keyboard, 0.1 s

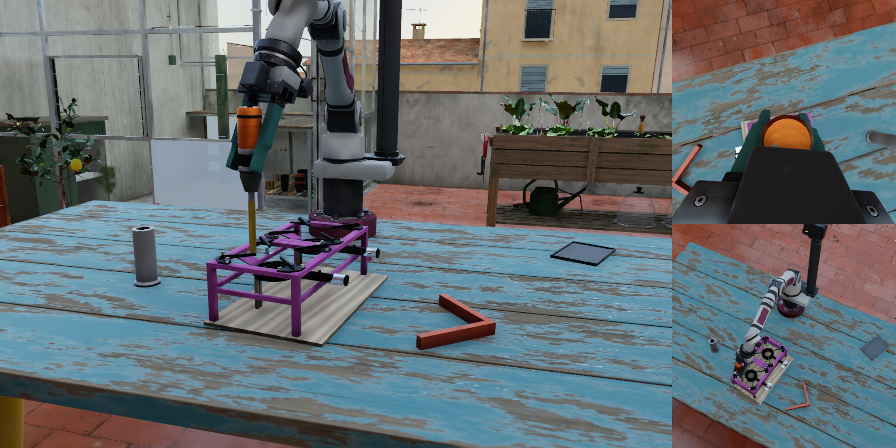R -127 108 795, -26 90 -35, -81 -1 59, 34. Camera 364, 0 24 97, 100 -1 0

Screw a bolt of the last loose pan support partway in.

> a14 f1 w1 e3 x34
